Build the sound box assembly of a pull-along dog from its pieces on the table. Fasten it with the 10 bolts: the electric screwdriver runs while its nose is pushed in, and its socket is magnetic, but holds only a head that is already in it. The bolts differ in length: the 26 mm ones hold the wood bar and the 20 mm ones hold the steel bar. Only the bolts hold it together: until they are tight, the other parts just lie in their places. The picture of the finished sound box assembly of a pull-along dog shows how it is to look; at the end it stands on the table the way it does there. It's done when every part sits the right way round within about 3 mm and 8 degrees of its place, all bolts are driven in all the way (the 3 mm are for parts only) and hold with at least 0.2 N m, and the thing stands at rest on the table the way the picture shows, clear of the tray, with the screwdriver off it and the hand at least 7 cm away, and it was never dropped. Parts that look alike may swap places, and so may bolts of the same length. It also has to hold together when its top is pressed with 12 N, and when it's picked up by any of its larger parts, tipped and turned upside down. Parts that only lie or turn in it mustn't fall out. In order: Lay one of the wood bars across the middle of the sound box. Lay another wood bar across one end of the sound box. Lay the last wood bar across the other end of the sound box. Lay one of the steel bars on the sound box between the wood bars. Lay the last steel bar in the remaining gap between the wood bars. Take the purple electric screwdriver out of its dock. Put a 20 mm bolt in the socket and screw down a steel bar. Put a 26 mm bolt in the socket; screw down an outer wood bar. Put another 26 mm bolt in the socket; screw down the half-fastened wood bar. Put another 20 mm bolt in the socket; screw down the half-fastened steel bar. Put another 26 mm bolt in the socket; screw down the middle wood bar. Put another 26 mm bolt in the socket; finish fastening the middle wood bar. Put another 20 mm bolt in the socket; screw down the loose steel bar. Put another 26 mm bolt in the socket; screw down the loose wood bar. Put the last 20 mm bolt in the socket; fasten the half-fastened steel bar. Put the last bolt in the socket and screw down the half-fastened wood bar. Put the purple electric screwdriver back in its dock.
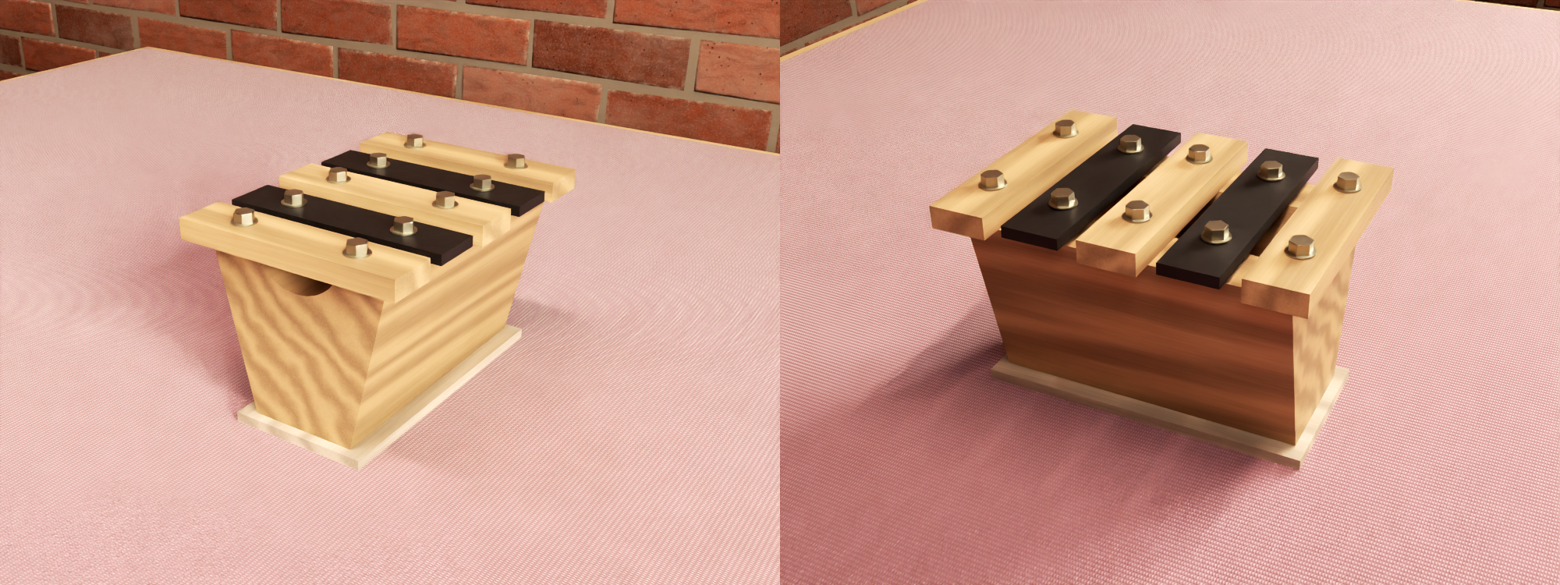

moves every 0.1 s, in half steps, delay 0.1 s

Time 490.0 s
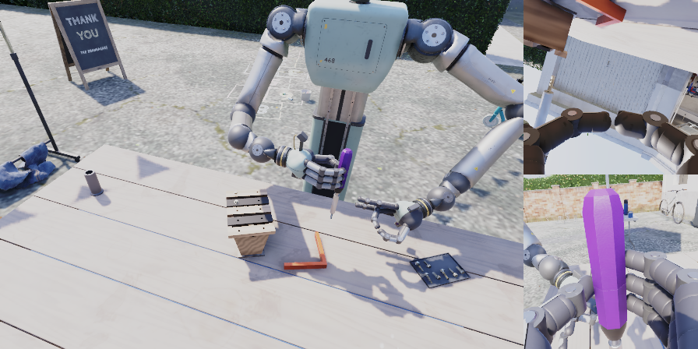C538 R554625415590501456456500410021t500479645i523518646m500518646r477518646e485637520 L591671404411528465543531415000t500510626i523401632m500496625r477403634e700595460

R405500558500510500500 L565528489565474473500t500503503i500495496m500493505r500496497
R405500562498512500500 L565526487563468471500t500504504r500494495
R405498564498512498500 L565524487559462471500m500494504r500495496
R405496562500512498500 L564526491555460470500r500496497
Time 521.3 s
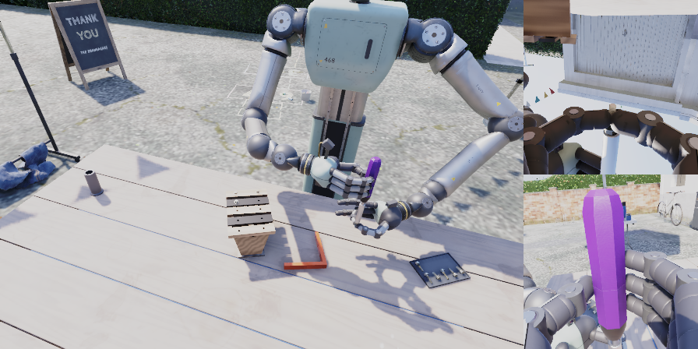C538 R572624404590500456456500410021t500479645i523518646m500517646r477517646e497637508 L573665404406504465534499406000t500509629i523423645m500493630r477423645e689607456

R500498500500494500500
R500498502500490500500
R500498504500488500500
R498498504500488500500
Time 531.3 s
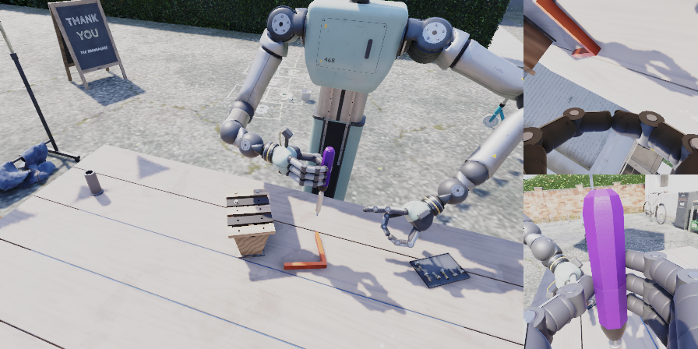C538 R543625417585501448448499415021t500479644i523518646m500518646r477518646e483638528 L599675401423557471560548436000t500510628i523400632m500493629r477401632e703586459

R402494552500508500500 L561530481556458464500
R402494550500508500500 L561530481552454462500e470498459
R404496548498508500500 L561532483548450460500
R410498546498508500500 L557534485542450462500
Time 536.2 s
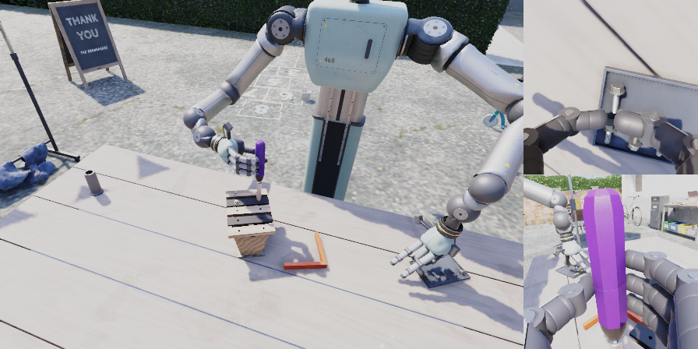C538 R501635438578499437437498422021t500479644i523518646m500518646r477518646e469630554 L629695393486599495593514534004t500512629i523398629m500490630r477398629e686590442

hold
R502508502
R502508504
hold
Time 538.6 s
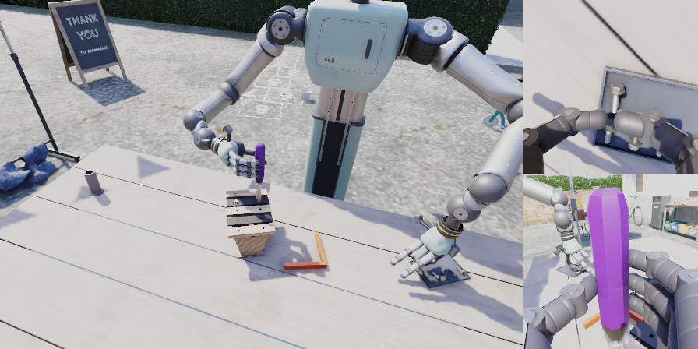C538 R501637438578499438438498422021t500481643i523520647m500519647r477519647e469630554 L629695393486599495593514534004t500512629i523398629m500490630r477398629e686590442

R500508504t500528487i500480492
Rt500530485i500482492m500481492r500481492
Ri500482493m500482493r500482493
hold
hold
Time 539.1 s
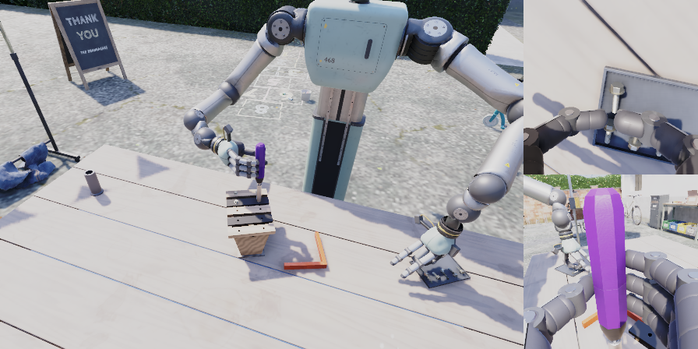C538 R501637437578499437437498422021t500479644i523518646m500518646r477518646e469630554 L629695393486599495593514534004t500512629i523398629m500490630r477398629e686590442

hold
hold
hold
hold
hold
hold
hold
hold
hold
hold
hold
hold
hold
hold
hold
Rt500530486
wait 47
R500504504 L498500504
R498500504 L498504506
R500490504 L496508508
R502480504 L496512506498498498500
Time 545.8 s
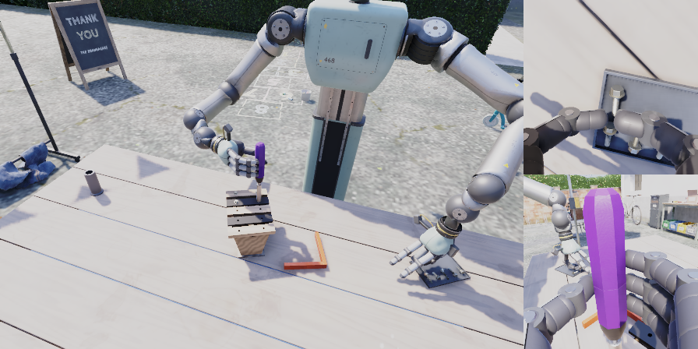C538 R501636438578500437437498422021t500479645i523518646m500518646r477518646e469630554 L629696393486599496593514534004t500512629i523398629m500490630r477398629e686590442

R502472504 L498514506
R500464504r500481492 L502512504500500500500
R500474504 L504512504
R502484502 L502510502
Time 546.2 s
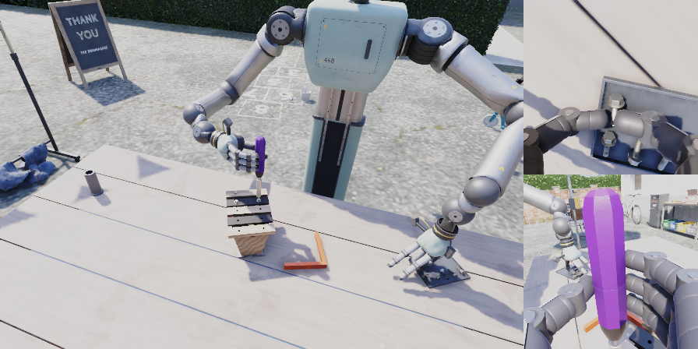C538 R501631438578500437437498422021t500479645i523518646m500518646r477518646e469630555 L628699394487599495593514534004t500512629i523398629m500490630r477398629e685591442

R502490502r500482493 L500506502
L498504502
hold
L500500502m500499501
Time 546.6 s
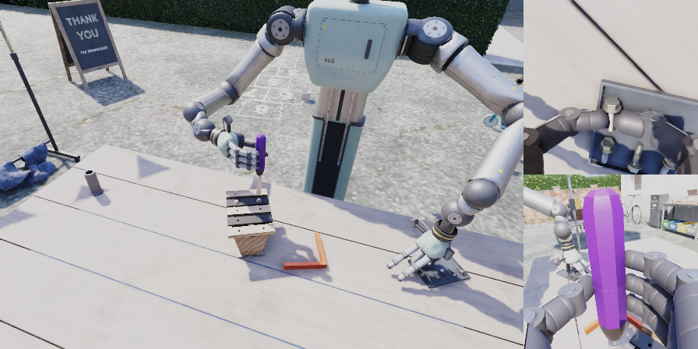C538 R501629438578500437437498422021t500479645i523518646m500517646r477518646e469630555 L628701394487599495593514534004t500512629i523398629m500490630r477398629e684592442

Lt500497500m500501501
Lt500495500m500504501
hold
L502500502t500500499m500501499
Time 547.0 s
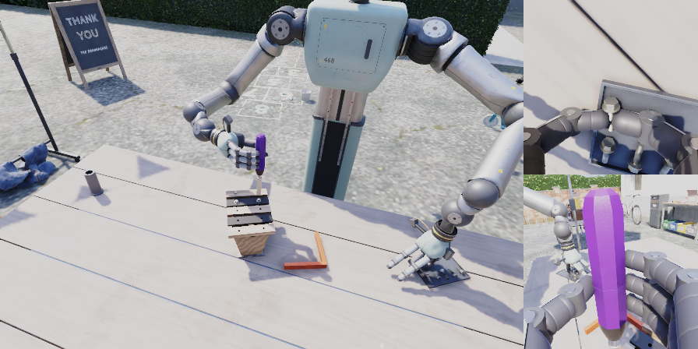C538 R501629438578500437437498422021t500479645i523518646m500517646r477518646e469630555 L628701394487599495593514534001t500510629i523398629m500492630r477398629e684592442

L502500502t500498498i500502502m500504497r500501501
L502496502t500497498i500504503m500506497
L502488500i500504504m500505498r500502502
L502482500t500496498i500504503m500505498r500502502
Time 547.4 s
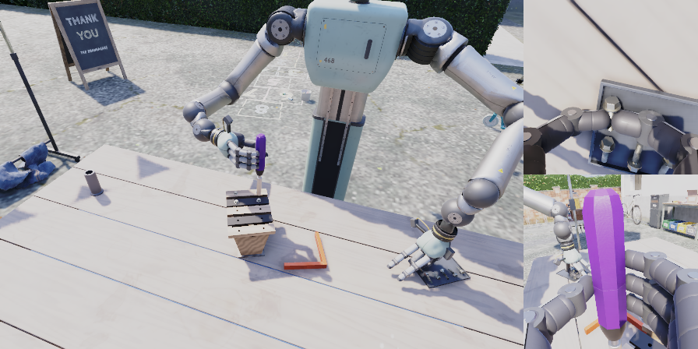C538 R501630438578500437437498422021t500479645i523518646m500517646r477518646e469630555 L628700394487599495593514534000t500510629i523400631m500492630r477398630e685592442

L500478500i500503503m500506497r500503503
L500472500t500496497i500503502m500507496r500504503
R500498502 L500470502t500495497i500503502m500508496r500505504
L502476502i500501501m500508495r500505504
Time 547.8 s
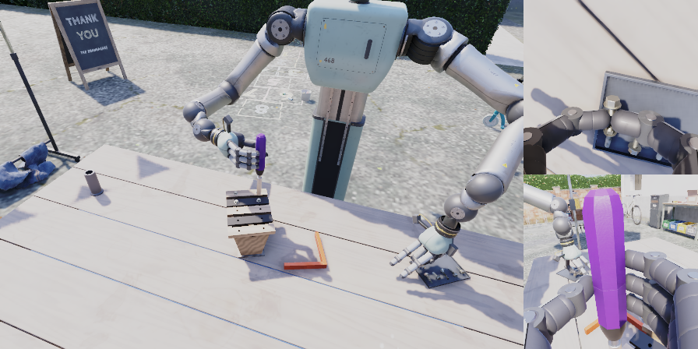C538 R501629438578500437437498422021t500479645i523518646m500517646r477518646e469630555 L628695394487599495593514534000t500510629i523404635m500492630r477402633e686590442

L502484502t500494497i500502501m500509495
L500492502t500494496i500503502m500510494r500503502
Lt500493496i500501501m500511493r500502502
Li500502501m500512493r500502501
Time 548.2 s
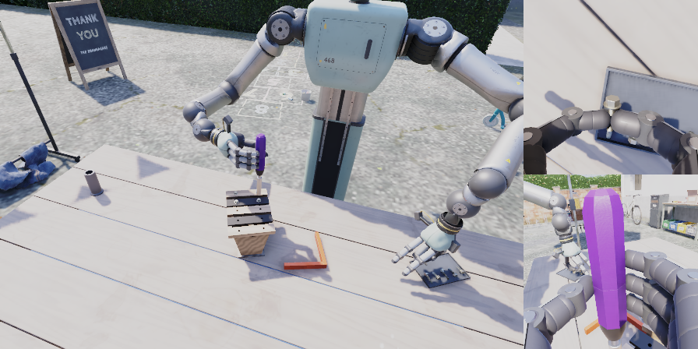C538 R501630438578500437437498422021t500479645i523518646m500517646r477518646e469630555 L628692394487599495593514534000t500509629i523406636m500492630r477407636e687589442

Lt500492495m500512492r500502501
Li500501500m500513492
Li500502501m500514491r500501501
Lt500491494m500515490r500502501
Lt500490494i500503502
Lm500516489r500502501
Lt500490493m500517488r500501501
Rt500531485 Lt500489493i500502501r500502501
Lt500489492i500502501m500518487
Lt500488492i500502501m500519486r500502501
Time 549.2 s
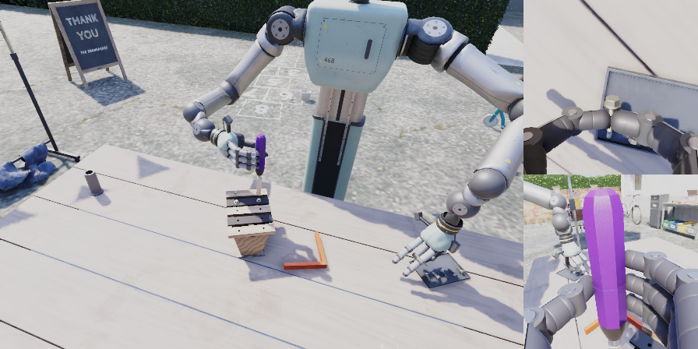C538 R501630438578500437437498422021t500479645i523518646m500517646r477518646e469630555 L628693394487599495593514534000t500509629i523412640m500492630r477413640e687589442

Li500502501r500501501
Lt500488491m500520485r500502501
Lt500487491i500502502m500521484
Lr500502501
Lt500486490i500502501m500522483r500501501
Li500503501r500502501
Lt500485489m500523481r500502501
Li500501501m500524481r500502501
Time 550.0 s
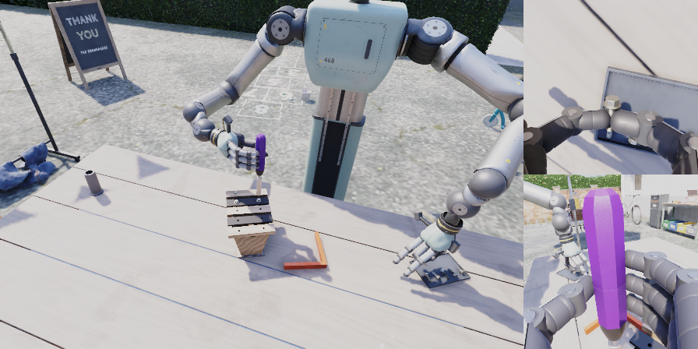C538 R501630438578500437437498422021t500479645i523518646m500517646r477518646e469630555 L628693394487599495593514534000t500509629i523417642m500492630r477417642e687589442

Li500501501m500524480
Lt500484488i500502501m500525479r500502501
Lr500502501
Li500502501m500526478r500502501
Lt500483487i500502501r500502501
Lm500527477r500502501
Lt500482486i500502501m500528476r500502501
Li500502501r500502501
Lr500502501
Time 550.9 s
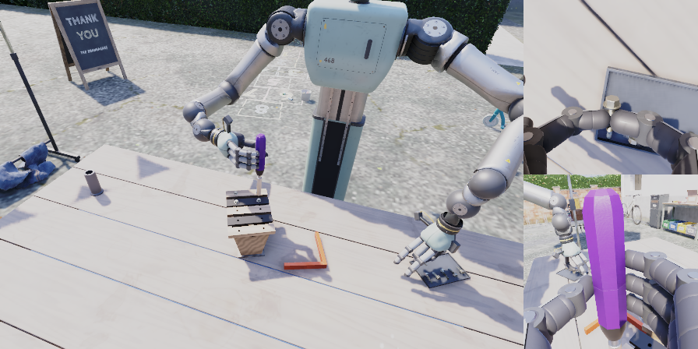C538 R501630438578500437437498422021t500479645i523518646m500517646r477518646e469630555 L628693394487599495593514534000t500509629i523421644m500492630r477420644e687589442

hold
hold
hold
Li500501500
hold
hold
hold
hold
hold
Lm500528475
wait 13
Lt500483487
hold
hold
hold
hold
hold
hold
R502498502
R510494498 L494496504498494506500
R520490493 L484492505497486514500
R537482484 L474488509497476522500
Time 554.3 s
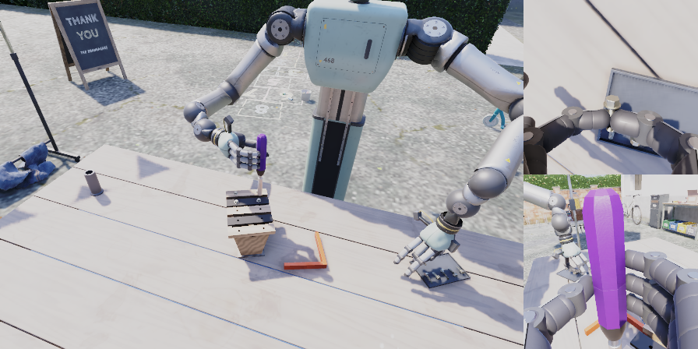C538 R502629437578500437437498422021t500479645i523518646m500517646r477518646e469630555 L627692394484599494591517537000t500509629i523423645m500492630r477422645e688589443

R553476476 L466484510495466530500
R565474471 L460482510496462536500e535492532
R571476469 L456478510498460540500
R576480467 L454478510500460542500
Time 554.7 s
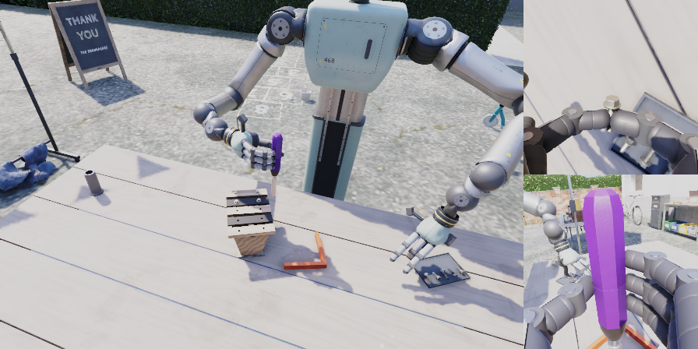C538 R515625431578500437437498422021t500479645i523518646m500517646r477518646e473634550 L619689395465592485573537558000t500509629i523423645m500492630r477422645e694588449

R575486469 L453480512502462544500
R577490469 L453480514504462546500
R577492471502500500500 L453480514506464546500
R577496469 L451480514508466548500
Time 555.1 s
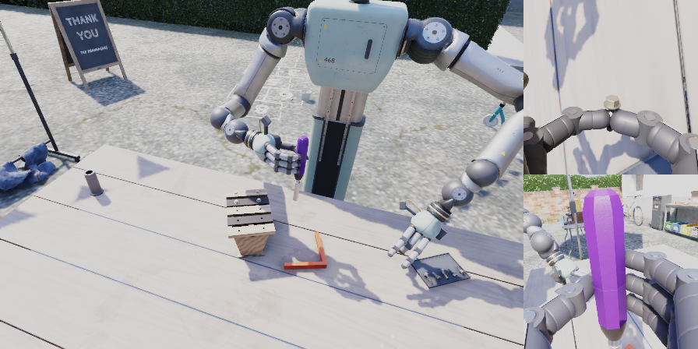C538 R531622424578500437437499422021t500479645i523518646m500517646r477518646e481638542 L608684397443578474538553576000t500509629i523423645m500492631r477422645e700588456

R576500465 L449480514510468548500
R578500463 L447482514514472549500m500528474
R582500464 L445482512516474551500
R580500467500502498500 L448480510516476551500
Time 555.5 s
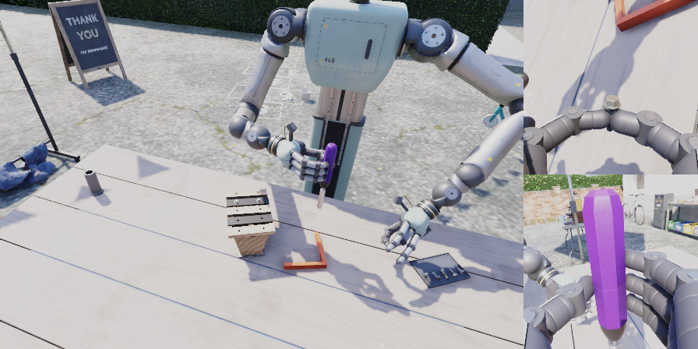C538 R549623415578501437437499422021t500479645i523518646m500517646r477518646e489642533 L596680399425557465500552586000t500509629i523423645m500492631r477422645e701593460

R573500471 L449480512516478551500
R571500473 L449480514518482553500e475552511
R565502475 L449482516520486553500
R553506480 L447482516520488553500
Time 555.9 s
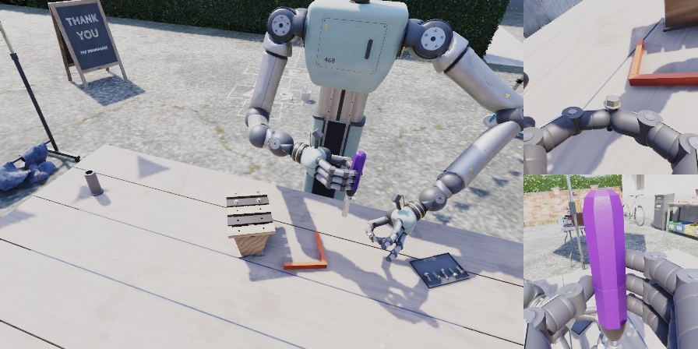C538 R565623408578500437437500422021t500479645i523518646m500517646r477518646e499644526 L585676401414531459470533589000t500509629i523423645m500492631r477422645e698603463

R537510488 L449484516520490549500
R520510495 L455486512518492543500
R508508502 L468488509513496533500
R500506504 L478490507509498522500
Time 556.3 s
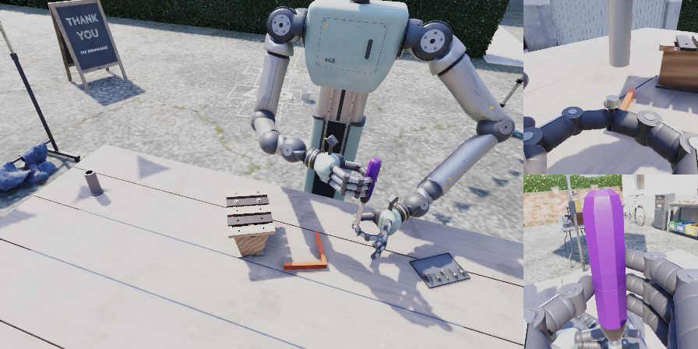C538 R573626405577500437437500423021t500479645i523518646m500517646r477518646e505644522 L575672404410507456457507590000t500509629i523423645m500492630r477422645e690616468

R498502502 L488494503503498512500
R498500502
L498498502500500502500
hold
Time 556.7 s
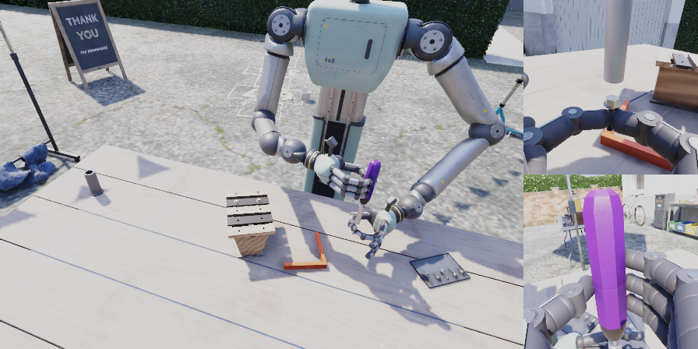C538 R573627405577500437437500423021t500479645i523518646m500517646r477518646e505644522 L573671404410501455455501590000t500509629i523423645m500492630r477422645e687620470

hold
hold
hold
hold
hold
hold
hold
hold
hold
Rr500483493
hold
hold
hold
Lt500483488
hold
hold
hold
hold
hold
hold
hold
Lm500528473
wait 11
R498502502
R498506502
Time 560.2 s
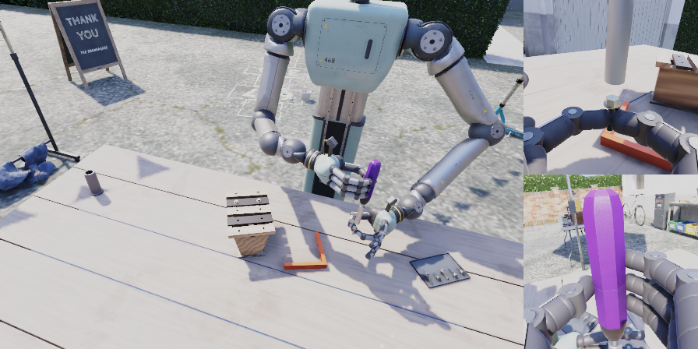C538 R573627405577500437437500423021t500479645i523518646m500517646r477518646e505644522 L573671404410500456456501590000t500509629i523423645m500492631r477422645e687620470

R496508504500502500500
R496508504
R498506502
R500506502500502500500
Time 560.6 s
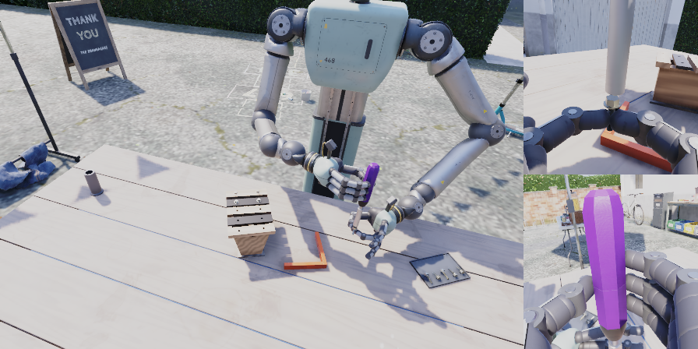C538 R572629405577501436436500423021t500479645i523518646m500517646r477518646e505645523 L573671404410500456456501590000t500509629i523423645m500492631r477422645e687620470

R500504502
R500502504
hold
R500500504
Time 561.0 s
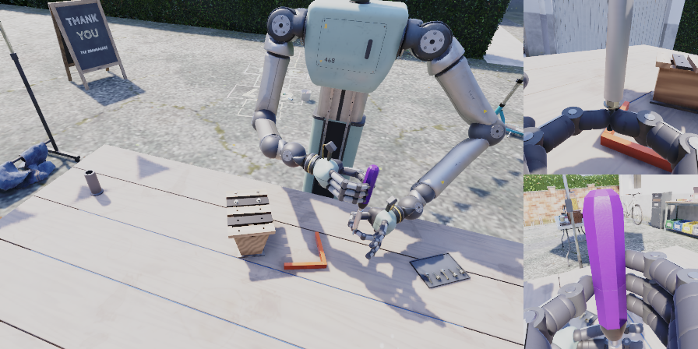C538 R572631405576501435435500424021t500479645i523518646m500517646r477518646e506645524 L573671404410500456456501590000t500509629i523423645m500492631r477422645e687620470

hold
R500500504
R498500504
R496500504
R496500502500494500500
R496500500500488500500
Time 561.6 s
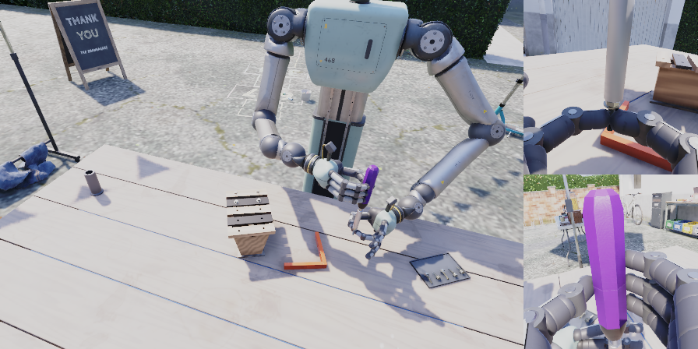C538 R572631405577500436436500423021t500479645i523518646m500517646r477518646e506645524 L573671404410500456456500590000t500509629i523423645m500492630r477422645e687620470

R498498500500496500500
R502494502498508500500
R504494506498516500500
R502496508500516500500
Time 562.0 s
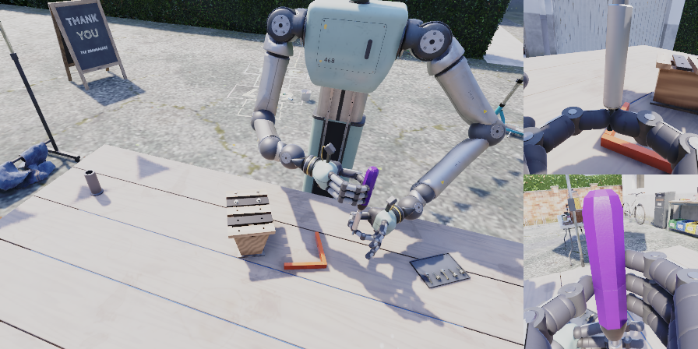C538 R572632405577501436436500423021t500479645i523518646m500517646r477518646e505644523 L573671404410500456456501590000t500509629i523423645m500492631r477422645e687620470

R500498506500504500500 Lm500528472
R498500502500492500500
R496502498500492498500i500483493
R496502500 L498498502
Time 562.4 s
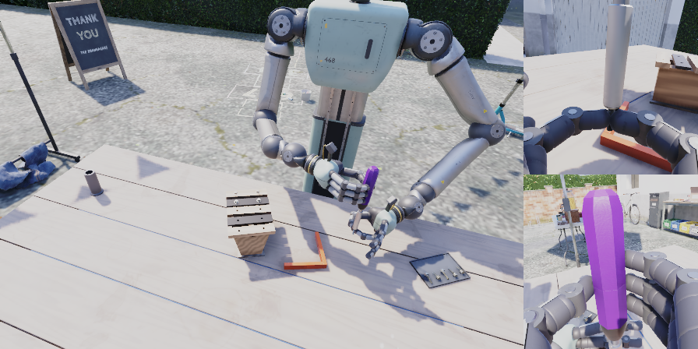C538 R572632405576501435435500424021t500479645i523518646m500517646r477518646e507645525 L573671404410500456456501590000t500509629i523423645m500492630r477422645e687620470

R500500504500498500500
R500498506
hold
hold
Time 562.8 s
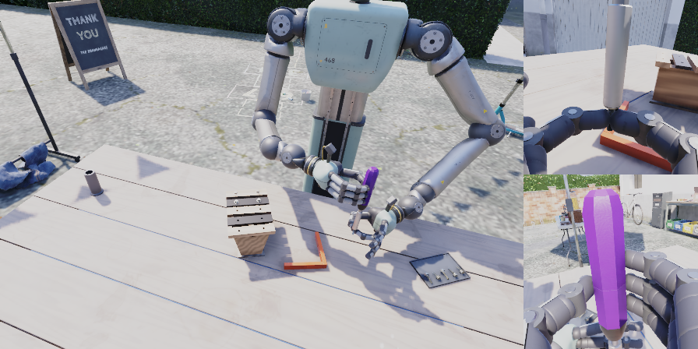C538 R572632405577501436436500423021t500479645i523518646m500517646r477518646e506645524 L573671404410500456456500590000t500509629i523423645m500492630r477422645e687620470

hold
hold
hold
hold
Lt500484489
hold
hold
hold
hold
hold
hold
hold
hold
hold
hold
hold
Rr500483494
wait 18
Lm500528471
hold
hold
hold
hold
hold
hold
hold
hold
hold
hold
hold
hold
hold
hold
Lt500488492m500523479
Lt500496498m500509494
Lt500501500m500500501
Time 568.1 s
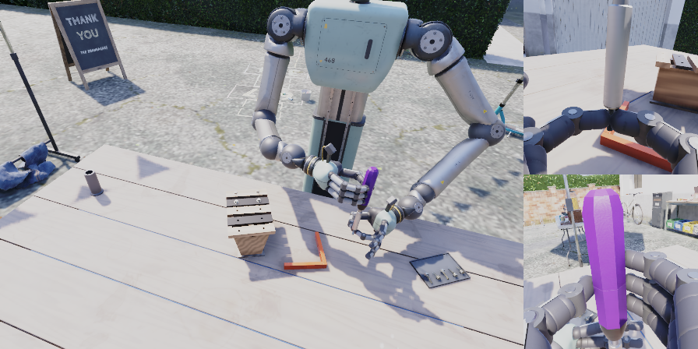C538 R572632405576501436436500423021t500479645i523518646m500517646r477518646e506645524 L573671404410500456456500590000t500509629i523423645m500492630r477422645e687620470

Lm500499500
Lt500501499
Lt500501500m500498500
Lt500504500i500498499m500496500r500498499
Lt500508500i500491495m500493500r500491495
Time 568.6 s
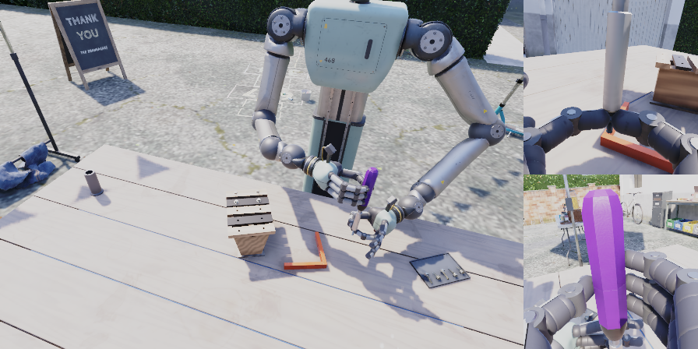C538 R572633405577501436436500423021t500479645i523518646m500517646r477518646e506645524 L573671404410500456456501590002t500510629i523422645m500491631r477422645e687620470

Lt500508500i500486493r500486492
Lt500505500i500482489r500486492
Lt500502500i500486491r500489493
Li500490492r500491493
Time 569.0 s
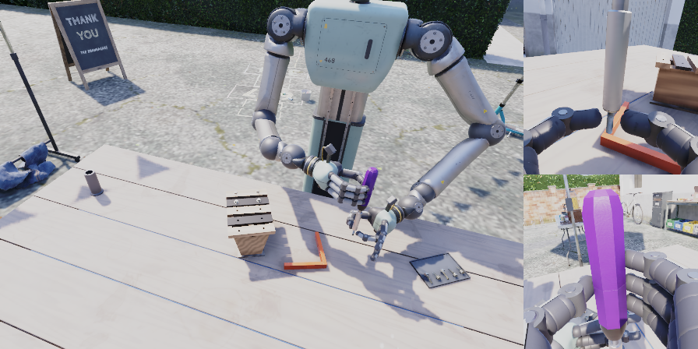C538 R572632405577501436436500423021t500479645i523518646m500517646r477518646e506645524 L573671404410500456456501590015t500517629i523407636m500485631r477408637e687620470

Li500494495r500492494
Li500496497r500494495
Lr500496497
Li500499499
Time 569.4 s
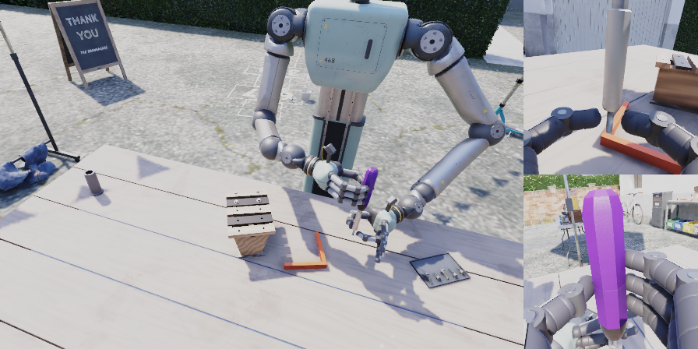C538 R572632405577501436436500423021t500479645i523518646m500517646r477518646e506645524 L573671404410500456456501590016t500518629i523398629m500485631r477399630e687620470

L502498504
L510498508500500498500
R496496504 L520498511500500496500t500498500m500502500
R492494504 L534502511496500490500t500495500m500505500
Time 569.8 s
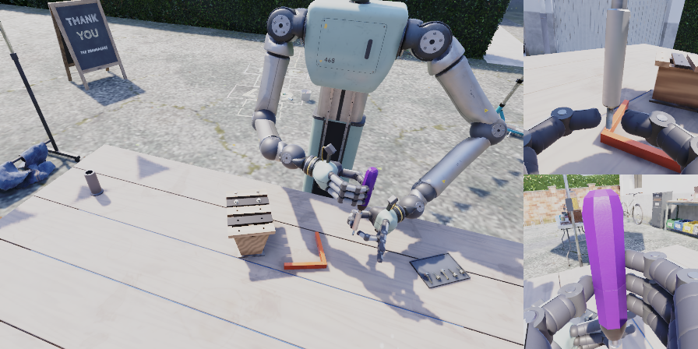C538 R572632405577501436436500423021t500479645i523518646m500517646r477518646e506645524 L575671405410501456456501590016t500518629i523401632m500485631r477397629e688620470

R482488505 L548506508493502482500t500495500
R464478508 L566510499490504466500t500498499m500503498e547434482
R445470514 L581512488488508449500t500494496i500499499m500510494r500503502
R429460519 L589514480485512437500t500490494i500502502m500516490r500506505
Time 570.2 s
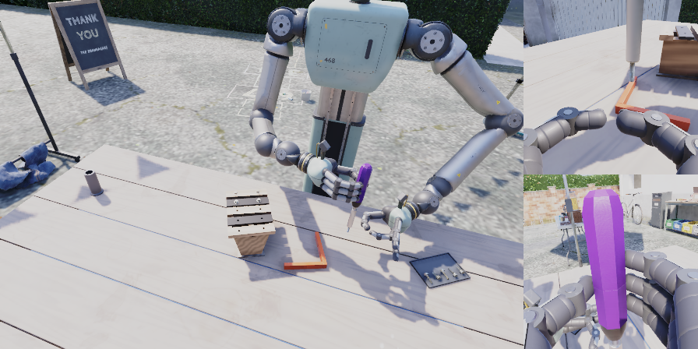C538 R567629406576501435435500424021t500479645i523518646m500517646r477518646e503645525 L587674405411516457459515590007t500514629i523401633m500489630r477397629e695611469

R415454520 L595520478483516429500i500505504r500506505
R413456520 L593520478485522429500t500502503i500496497m500494505r500497498
R407460520e452482506 L597518476487526427500
R403466522498498500500 L597520474489532427500i500494495m500494504
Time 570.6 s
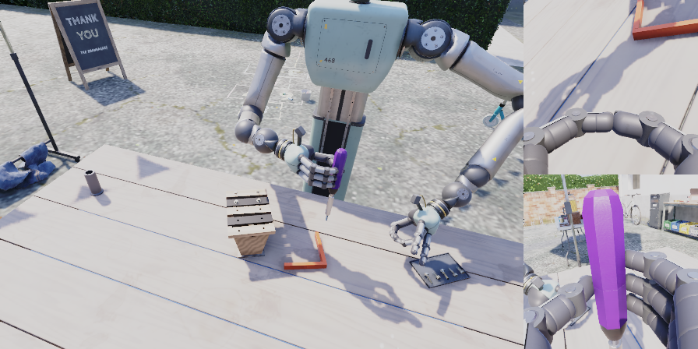C538 R549621410576501435435500424021t500479645i523518646m500517646r477518646e493642527 L608679400425555464486541590000t500510628i523403634m500494628r477401632e705591465

R401476522 L597522476493536430500i500496496
R399488522 L595524474497540432500
R401496524 L591526474501542434500
R401498528 L589526474505544438500i500496496
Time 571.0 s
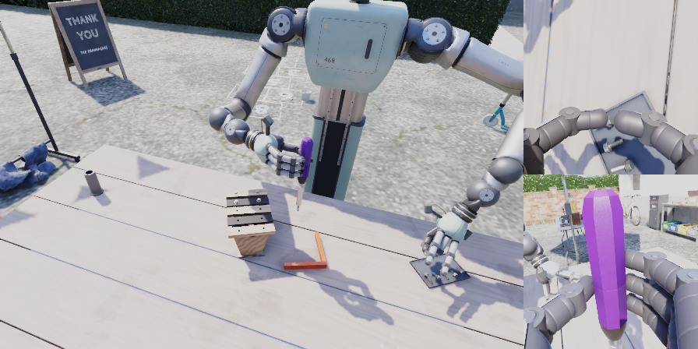C538 R527617414577501436436499423021t500479645i523518646m500517646r477518646e481637531 L630685394453585477533541585004t500512629i523401632m500490631r477398630e705583461

R399500530 L587526476509544442500i500496496
R395506529 L579526477512542448500
R395512527 L565526481512536454500
R405516524500498500500 L542524490509526468500
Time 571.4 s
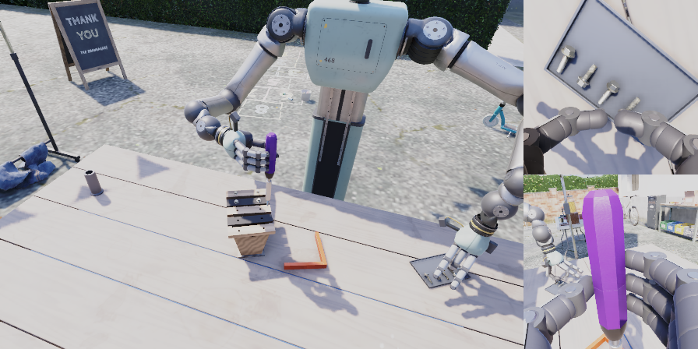C538 R505618420577501436436499423021t500479645i523517646m500517646r477518646e471632537 L650691389486599493570515570005t500512629i523401632m500490631r477398630e697586451

R413518520 L522522497507514482500
R429520519 L508516502504506492500i500496496
R447520516 L500508502
R469520511 L498504502
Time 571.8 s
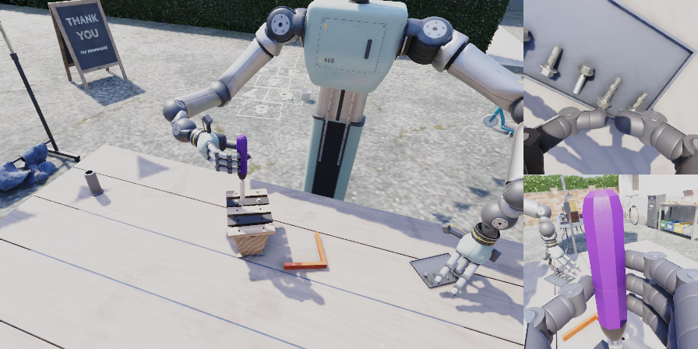C538 R487623424577500437437499423021t500479645i523517646m500517646r477518646e462624539 L655695388497600498578503563005t500512629i523401633m500490631r477398630e691589445

R486516505 Li500496496
R496510504
R498504502
R500500502 Li500496496
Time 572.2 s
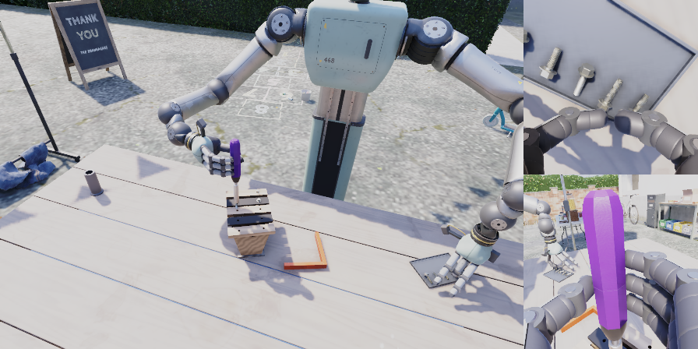C538 R484626425577500437437499423021t500479645i523517646m500517646r477518646e460623539 L654696388498600498578503563005t500512629i523402633m500490631r477398630e690589445

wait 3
Li500496496
hold
R502498502498500500500
hold
Li500496496
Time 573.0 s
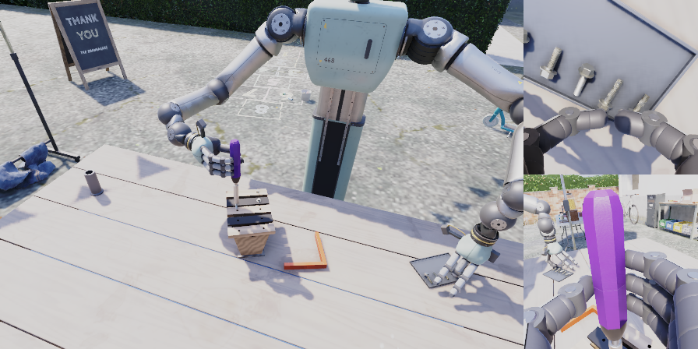C538 R484627425577500437437499423021t500479645i523517646m500517646r477518646e460623539 L654696388497600498578503563005t500512629i523402633m500490631r477398630e690589445

R500496504
hold
hold
Li500496496
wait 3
Li500496497
hold
hold
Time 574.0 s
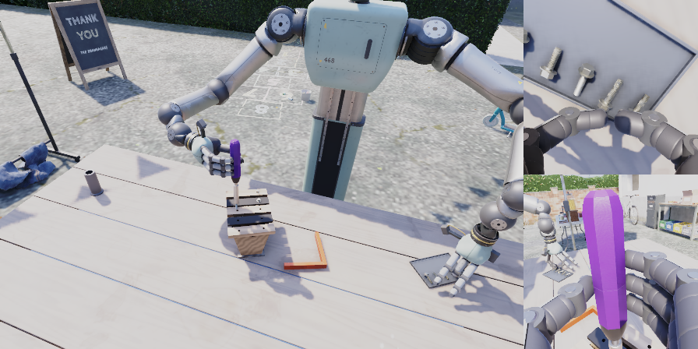C538 R484627425577500437437499423021t500479645i523517646m500517646r477518646e460623539 L654696388497600498577503563005t500512629i523402633m500490631r477398630e690589445

Li500496496
Rt500531484
R502504502 Li500496497
R504512502 Li500498498
R504514502r500482493 Li500497497
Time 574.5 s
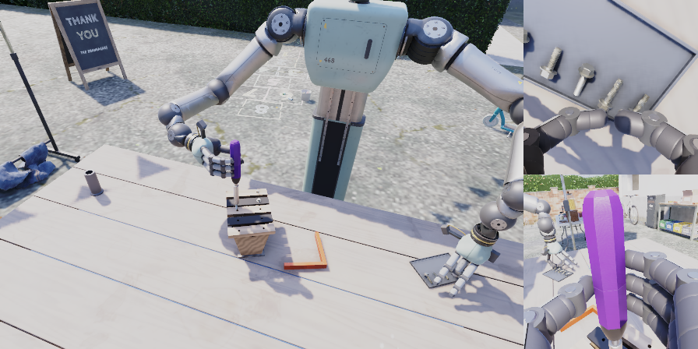C538 R484628425577500437437499423021t500479645i523518646m500517646r477518646e460623539 L654696388497600498577503563005t500512629i523399631m500490631r477398630e690589445

R502512502
R502512502
R502516504
R500514502 L500498502
